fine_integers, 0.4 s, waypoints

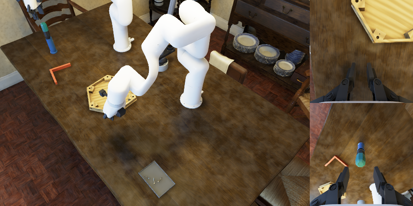R 451 -603 285, 1 0 -100, -80 -60 0, 56. L 493 206 118, 1 -28 -96, -100 -4 0, 26. Camera 828 886 1084, -42 -48 -77, -75 66 0
45058,-60305,28538,-28105,14015,-96,5615,49283,20584,11838,21103,-20244,3020,2563

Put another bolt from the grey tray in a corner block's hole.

45051,-60308,28545,-28109,14017,-100,5615,51526,34956,10216,19942,-16885,6950,2893
